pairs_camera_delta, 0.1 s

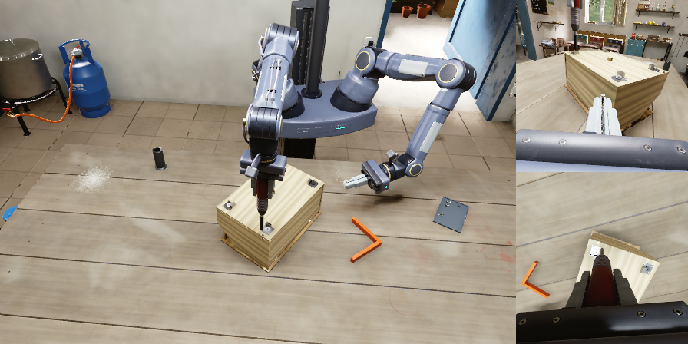R 13 54 1013, -1 74 67, -97 -17 18, 32. L 303 41 1262, -95 29 -9, -27 -65 71, 2. Base. Camera 1033, 1 -74 -67

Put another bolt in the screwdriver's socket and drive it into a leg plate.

R: position x=+0 y=+2 z=+3 rotation rx=+0.3 ry=+0.2 rz=-0.1 grip=-10 | L: position x=+0 y=+0 z=+0 grip=-2
